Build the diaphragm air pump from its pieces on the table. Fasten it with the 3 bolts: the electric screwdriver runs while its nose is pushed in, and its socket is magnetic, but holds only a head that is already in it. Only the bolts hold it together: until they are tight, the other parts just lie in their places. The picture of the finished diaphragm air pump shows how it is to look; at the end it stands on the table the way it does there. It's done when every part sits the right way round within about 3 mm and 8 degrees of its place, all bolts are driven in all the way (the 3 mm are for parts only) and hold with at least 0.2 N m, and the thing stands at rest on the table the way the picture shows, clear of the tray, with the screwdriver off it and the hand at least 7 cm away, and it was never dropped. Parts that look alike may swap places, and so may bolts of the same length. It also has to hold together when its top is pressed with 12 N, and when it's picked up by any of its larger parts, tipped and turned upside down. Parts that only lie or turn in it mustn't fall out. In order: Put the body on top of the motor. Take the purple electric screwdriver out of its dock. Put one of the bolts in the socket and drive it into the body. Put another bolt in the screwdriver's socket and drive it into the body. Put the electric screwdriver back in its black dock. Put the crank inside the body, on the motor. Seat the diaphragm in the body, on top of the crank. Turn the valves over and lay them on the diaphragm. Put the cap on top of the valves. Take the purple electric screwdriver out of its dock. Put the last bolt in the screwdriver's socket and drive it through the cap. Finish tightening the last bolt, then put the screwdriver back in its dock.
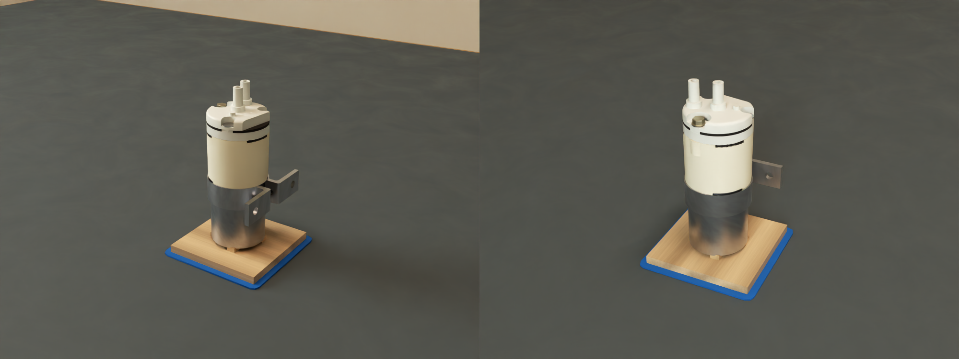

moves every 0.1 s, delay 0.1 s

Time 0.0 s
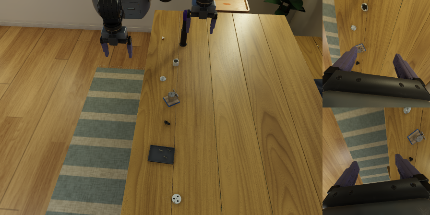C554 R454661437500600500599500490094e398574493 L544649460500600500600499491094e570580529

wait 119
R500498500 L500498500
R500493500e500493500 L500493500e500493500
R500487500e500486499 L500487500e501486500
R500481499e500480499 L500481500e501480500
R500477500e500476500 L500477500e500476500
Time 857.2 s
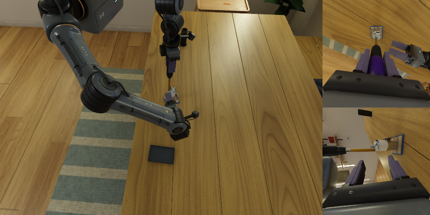C554 R510702406489531594530592473060e454624353 L510671424500600499522499403035e529591494

L500497500
L500502500
L500508500
L500503500
L500497500
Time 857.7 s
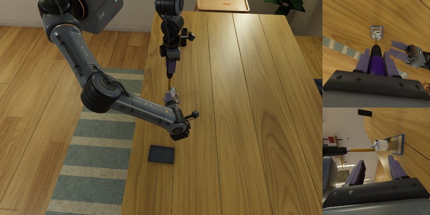C554 R510703406489531594530592473060e454624353 L510671424500600499523499403035e529591493

L500502500
L500508500
L500503500
L500497500
L500502501
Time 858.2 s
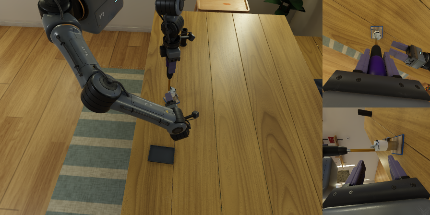C554 R510703406489531594530592473060e454624353 L510671424500600499523500403035e529591493

L500508500
L500503500
L500497500
L500502500
L500508500
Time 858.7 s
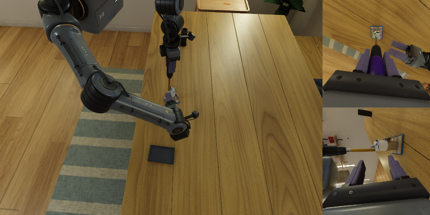C554 R510703406489531594530592473060e454624353 L510670424500600499523499403035e529591494

L500503500
L500497500
L500502500
L500508500
L500503500
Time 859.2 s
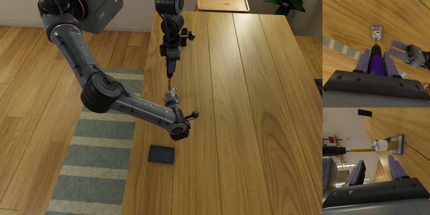C554 R510703406489531595530592473060e454624353 L510671424500600499522499403035e529591494

L500497500
L500502500
L500508500
L500503500
L500497500
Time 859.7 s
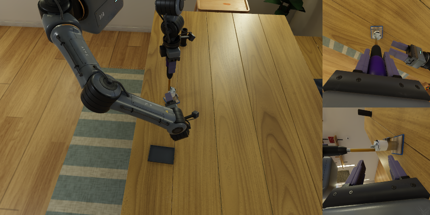C554 R510703406489531594530592473060e454624353 L510671424500600499523499403035e529591493

L500502500
L500508500
L500503500
L500497500
L500502500
